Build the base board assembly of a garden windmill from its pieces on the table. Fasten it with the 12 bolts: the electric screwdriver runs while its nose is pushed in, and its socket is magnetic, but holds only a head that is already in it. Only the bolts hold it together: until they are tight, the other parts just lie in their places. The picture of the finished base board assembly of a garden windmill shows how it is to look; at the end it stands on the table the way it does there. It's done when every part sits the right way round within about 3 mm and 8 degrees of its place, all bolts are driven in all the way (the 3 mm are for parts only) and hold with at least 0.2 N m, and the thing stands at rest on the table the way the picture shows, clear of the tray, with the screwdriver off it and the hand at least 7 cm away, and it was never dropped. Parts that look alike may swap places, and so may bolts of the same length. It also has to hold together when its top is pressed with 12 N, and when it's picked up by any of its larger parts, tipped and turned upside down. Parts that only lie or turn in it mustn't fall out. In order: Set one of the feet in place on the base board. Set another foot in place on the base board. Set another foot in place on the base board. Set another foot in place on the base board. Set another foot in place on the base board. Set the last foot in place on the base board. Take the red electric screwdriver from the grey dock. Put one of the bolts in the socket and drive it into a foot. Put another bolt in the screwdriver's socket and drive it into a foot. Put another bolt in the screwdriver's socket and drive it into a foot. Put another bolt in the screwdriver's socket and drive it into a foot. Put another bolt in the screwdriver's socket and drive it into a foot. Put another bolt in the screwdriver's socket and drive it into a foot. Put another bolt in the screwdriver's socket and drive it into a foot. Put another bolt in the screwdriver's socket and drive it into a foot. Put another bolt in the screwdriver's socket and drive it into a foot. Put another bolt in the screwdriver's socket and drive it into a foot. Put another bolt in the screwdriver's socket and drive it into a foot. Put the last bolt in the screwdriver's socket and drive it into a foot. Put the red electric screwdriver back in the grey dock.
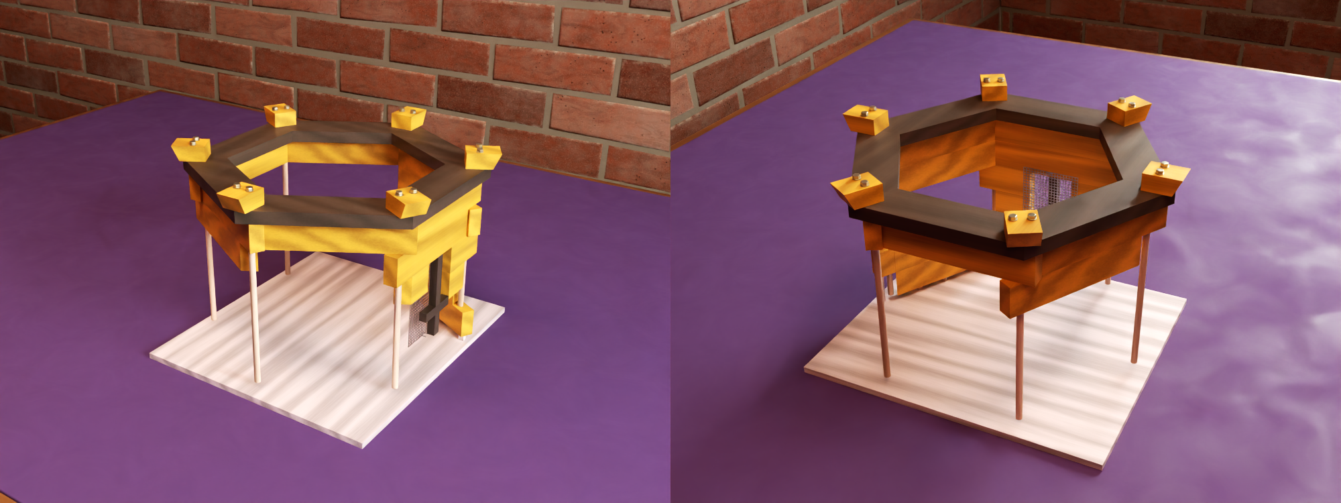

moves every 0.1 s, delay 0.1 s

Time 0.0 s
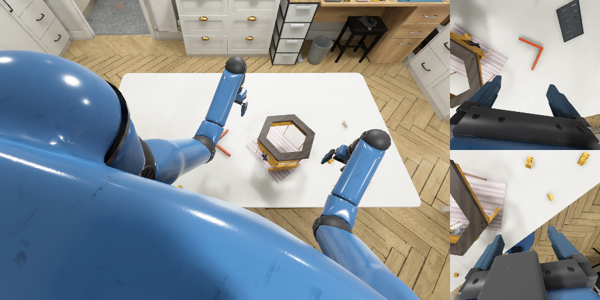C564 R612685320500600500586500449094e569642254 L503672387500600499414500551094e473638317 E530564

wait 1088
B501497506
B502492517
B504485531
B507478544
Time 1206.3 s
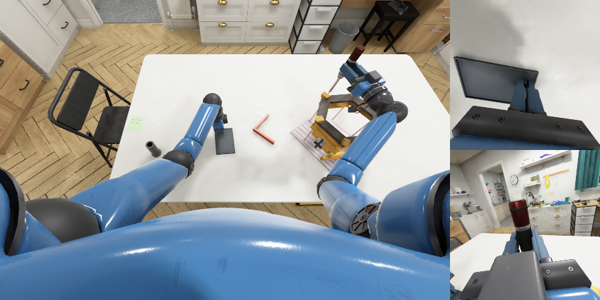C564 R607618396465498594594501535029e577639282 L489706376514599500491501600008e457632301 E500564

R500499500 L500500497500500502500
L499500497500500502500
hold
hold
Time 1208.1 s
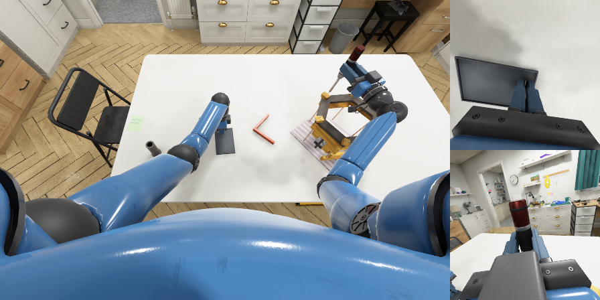C564 R607618396465498594594501535029e578639282 L489706376500600499491501600008e461629304 E500564

hold
hold
hold
hold
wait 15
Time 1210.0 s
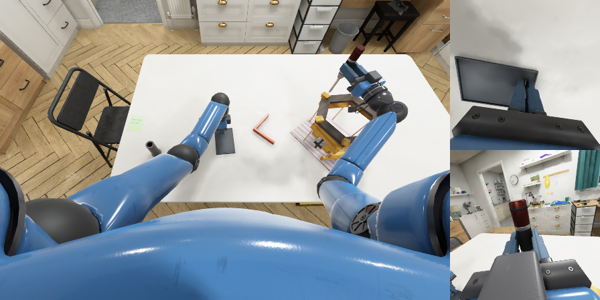C564 R607618396465498594594501535029e578639282 L489706376500600499491501600008e461629304 E500564

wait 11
L500500499500500500503
R500500499 L500500499500500500503
R500502499 L500500500500500500503
R500504500 L500500500500500500503
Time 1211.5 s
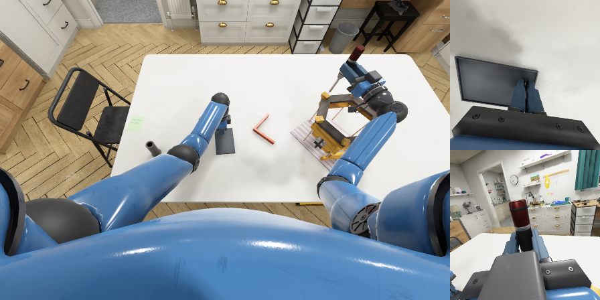C564 R607618396465498594594501535029e578639282 L489706376500600499491501600008e461629303 E500564

R500503500 L499500500500500500497
R499502500
R499502500
R499502499
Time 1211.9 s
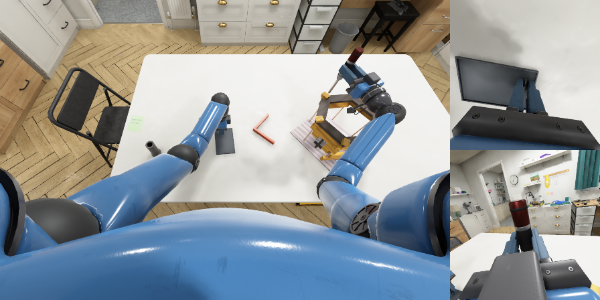C564 R607620396465498594594501535029e577640282 L489706376500600499491501600011e461629303 E500564

R500501499
R500500499
hold
R499500499
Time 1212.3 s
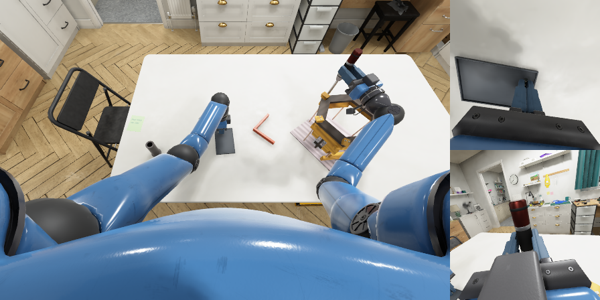C564 R607621396465498594594501535029e577640282 L489706376500600499491501600005e461629304 E500564

L499501499
R500500500
R500501500 L498500499
L498500499500500500500
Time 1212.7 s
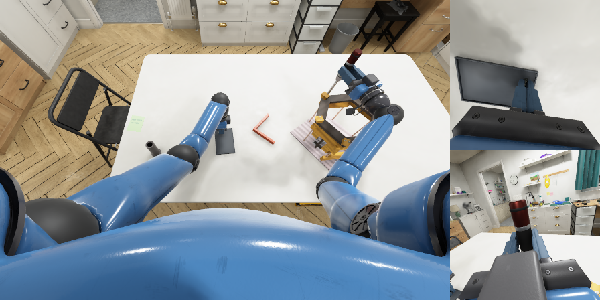C564 R607621396465498594594500535029e577640282 L489706376500600499491501600005e461629304 E500564

hold
hold
L500500500500500500495
hold
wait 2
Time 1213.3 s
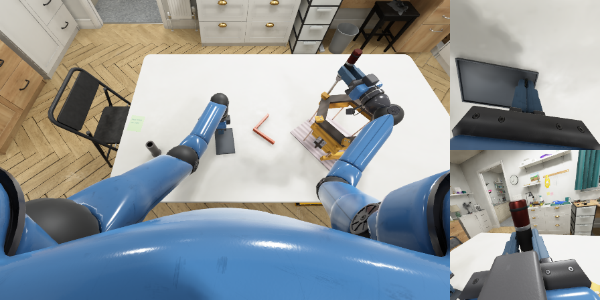C564 R607621396465498594594500535029e577640282 L488706376500600500491501600005e461630303 E500564

hold
hold
hold
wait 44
R501502500 L500498500
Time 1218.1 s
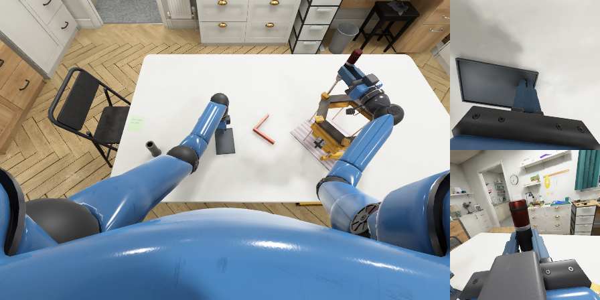C564 R607621396465498594594500535029e577640282 L488706376500600499491501600002e461630303 E500564

R501504500 L500494500
R501505500 L502488500500498499500
R501505501 L505484499500495497500
R501505501 L512483498499490494500
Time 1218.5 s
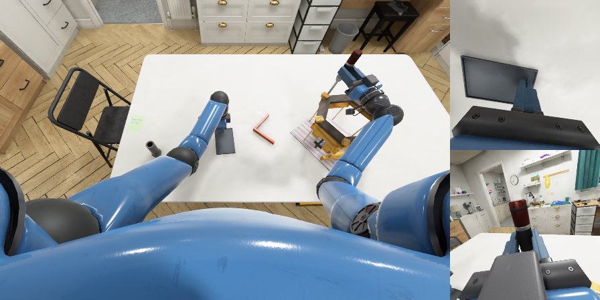C564 R608622396465498594594501535029e577640282 L489703376501600500490500600002e461630302 E500564

L519483497498485490500
L526484497497480486500
R500505501 L530486496496476484500
L532486496494474483500
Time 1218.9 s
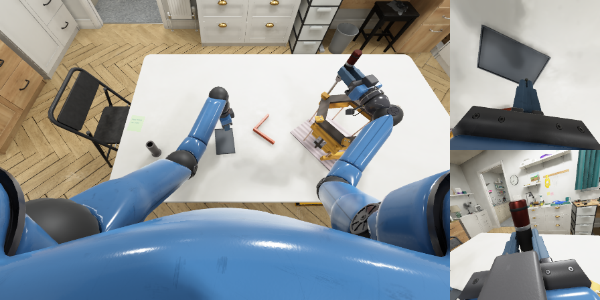C564 R608622396465498594594501535029e578640282 L498695375518598499465507593002e460632300 E500564

L532486496492474482500
L532486496490474482500
R501505501 L532486497489475483500
L531486497487475483500
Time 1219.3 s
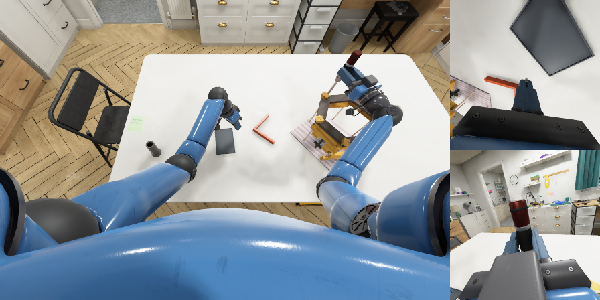C564 R608622396465498594594501535029e577640282 L512689373543590500436531570002e459634298 E500564

R500505501 L530485497485476483500
L529485497484477484500
L529484497483477484500
L529485496481478484500
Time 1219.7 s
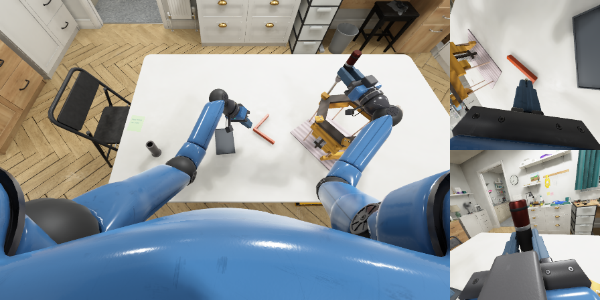C564 R607622396465498594594500535029e577640282 L525682371564577500427560534002e459635297 E500564

L529486496480479485500
L528487496479480485500
R500505501 L527487497478481485500
L527487497477482486500
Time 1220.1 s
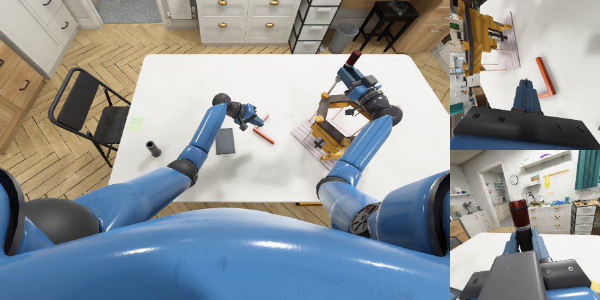C564 R607622396465498594594500535029e577640282 L538676369579561502440579490002e460636295 E500564

R501505501 L526486497476483486500
R501505501 L526486497476484486500
L526487497475484486500
R500505501 L526487498474485486500
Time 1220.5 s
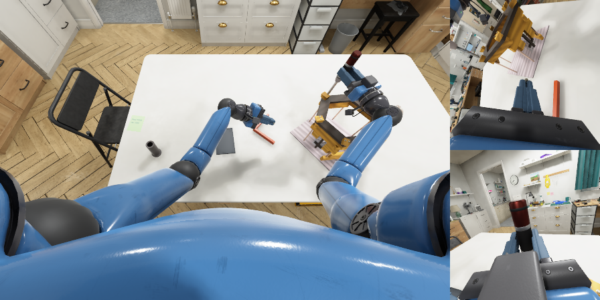C564 R608623396465498594594501535029e577640282 L549670368590544505465578448002e462636293 E500564

L525487498474486486500
R500505501 L525487498474487487500
L524487498473488487500
L523487498472489486500
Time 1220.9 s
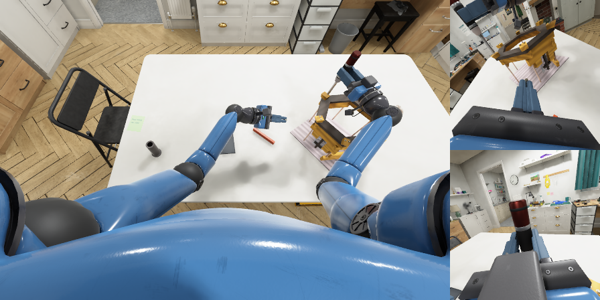C564 R607623396465498594594500535029e577640282 L560664366596528510493554416002e465636292 E500564

R501505501 L522487498473490486500
L521488498475491488500
L519488498477493490500
R500505501 L513488499483495492500
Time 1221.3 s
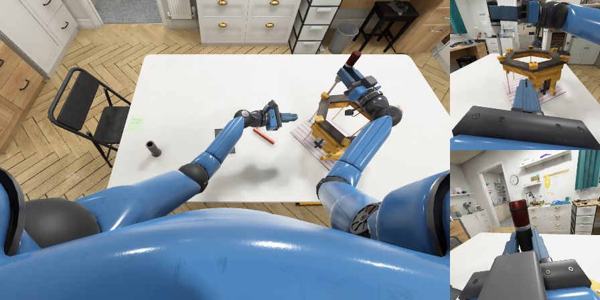C564 R608623396465498594594501535029e577640282 L570658365598514515513516402002e468636291 E500564

L509488500489496495500
R500505501 L504491501494498497500
L502494501
hold
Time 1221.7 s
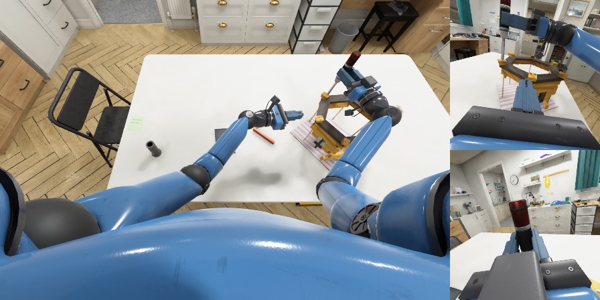C564 R607623396465497594594500535029e577640282 L573653365598509518518500402002e470636290 E500564

R501505501
hold
R501505501
hold
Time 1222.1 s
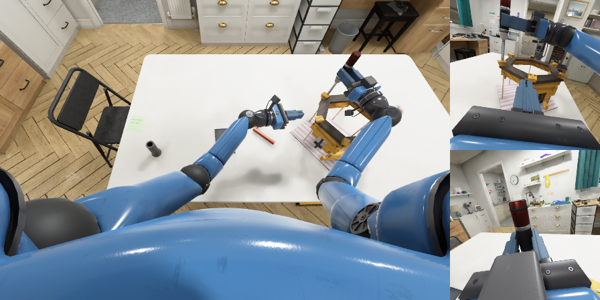C564 R608623396465497594594501535029e577640282 L573653365598509518518500402002e470636290 E500564

R500505501
hold
hold
R501505501
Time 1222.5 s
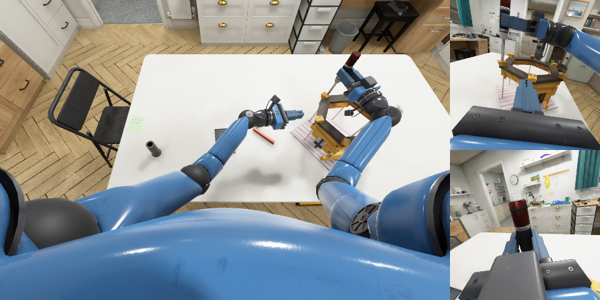C564 R608623396465498594594500535029e577640282 L573653365598509518518500402002e470636290 E500564

R501506501
hold
hold
hold
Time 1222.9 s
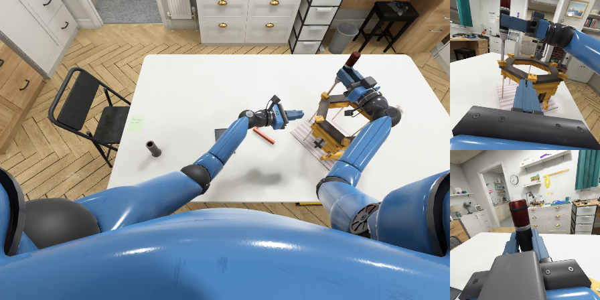C564 R608624396465497594594501535029e577640282 L573653365598509518518500402002e470636290 E500564

hold
hold
hold
hold
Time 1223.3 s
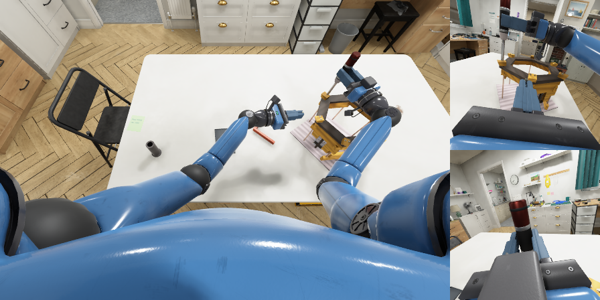C564 R608624396465497593594501535029e577640282 L573653365598509518518500402002e470636290 E500564

hold
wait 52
R500504501499499500500
R500502501499497499500
R500501501500496500500
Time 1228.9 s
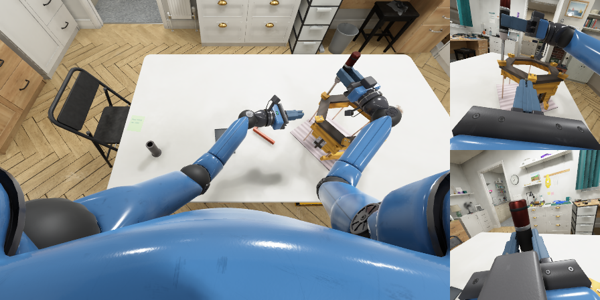C564 R607624396464498593593500536029e578640282 L573653365598509518518500402002e470636290 E500564

R501501501500497500500
R500499501
R500495500
R500491500
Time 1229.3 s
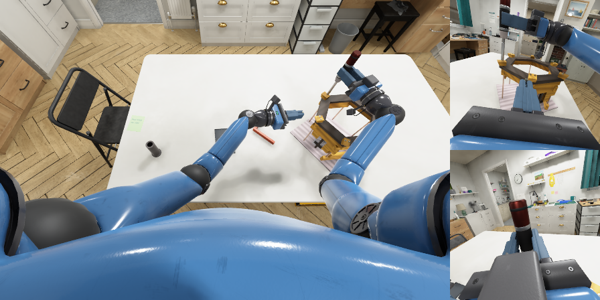C564 R607623396460498592592501540029e579638283 L573653365598509518518500402002e470636290 E500564

R500485500
R499487500501499500500
R498492499
R495493497500499500500
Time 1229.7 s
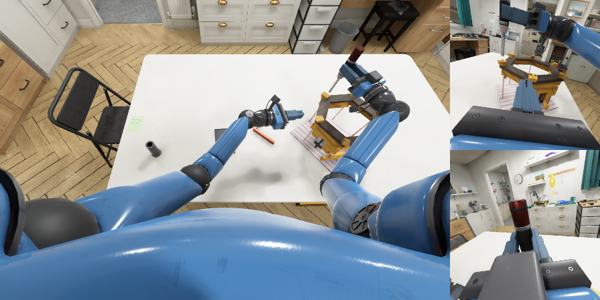C564 R607619396459498591591500541029e579638284 L573653365598509518518500402002e470636290 E500564

R491493493500497500500
R483492487501494501500
R476490480502491501500
R468490474502489501500
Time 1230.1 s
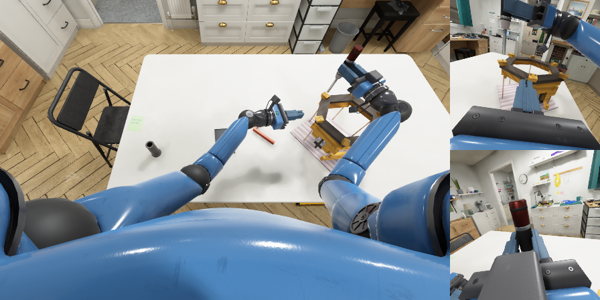C564 R601616392454497589589501546029e578639282 L573653365598510518518500402002e470636289 E500564

R463490470501487501500
R461491468501485501500
R461493469500484500500
R464496470500485499500
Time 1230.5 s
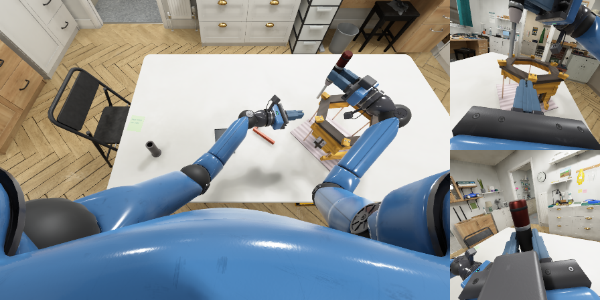C564 R586612379437496578578501563029e574642277 L573653365598509518518500402002e470636290 E500564

R467498471500487499500
R474500477500489499500
R481502484500492499500
R489503491500495500500
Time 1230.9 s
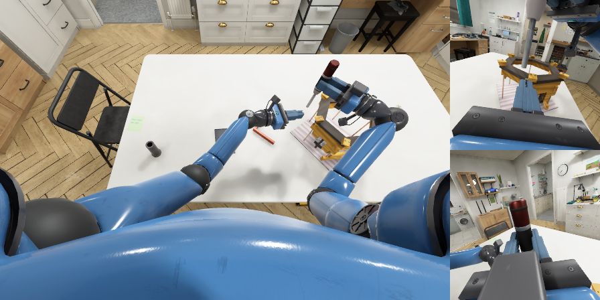C564 R573612368425498566566500575029e570645274 L573653365598509518518500402002e470636290 E500564

R496503496
R499502498
hold
hold
